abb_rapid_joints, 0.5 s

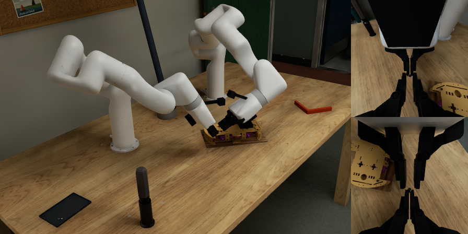R joints 88 -47 -84 155 -59 25 -7, 425 -170 124, 24 44 -87, 87 -50 -1, 2. L joints 67 44 -48 99 89 92 47, 455 -120 143, -43 -75 -51, -87 50 -1, 13. Camera 1227 -1187 815, -63 64 -44, 73 68 -6
T_ROB_R: MoveAbsJ [87.8,-47.2,-83.5,155.1,-58.7,24.5,-7.2], vmax, fine, tool0;
T_ROB_R: g_MoveTo 2.0;
T_ROB_L: MoveAbsJ [66.7,43.6,-48.2,99.0,89.2,91.7,47.2], vmax, fine, tool0;
T_ROB_L: g_MoveTo 12.9;

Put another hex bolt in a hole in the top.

T_ROB_R: MoveAbsJ [88.6,-46.6,-84.3,155.0,-59.1,23.8,-6.8], vmax, fine, tool0;
T_ROB_R: g_MoveTo 0.0;
T_ROB_L: MoveAbsJ [67.1,43.8,-48.3,99.1,89.6,91.6,47.1], vmax, fine, tool0;
